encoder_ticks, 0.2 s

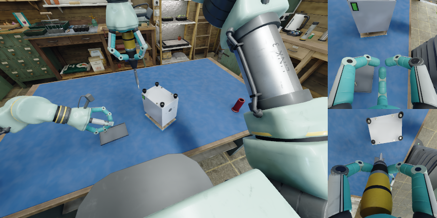R joints 126 9 -104 63 -101 126 22, 531 -48 400, 2 -4 -100, -97 23 -2, 31, tips 0 -31 134, 19 9 134, -15 10 131. L joints 78 54 -80 116 -89 59 -99, 453 95 170, 6 -74 -67, -73 -49 47, 14, tips 0 15 133, 13 -8 133, -13 -7 133. Torso joints 298. Base. Head -19 47. Camera 102 -24 573, 65 -22 -73, -32 -95 0
3486,2145,867,2759,900,3483,2293,31,0,-31,134,19,9,134,-15,10,131,2940,2666,1134,3367,1041,2717,926,14,0,15,133,13,-8,133,-13,-7,133,298,0,0,2048,1834,2578

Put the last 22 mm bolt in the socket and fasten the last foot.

3447,2131,823,2656,884,3469,2214,16,0,-14,126,7,1,125,0,-6,114,3044,2601,1025,3293,907,2887,1030,14,0,16,133,14,-8,133,-13,-7,133,298,0,0,2048,1836,2578
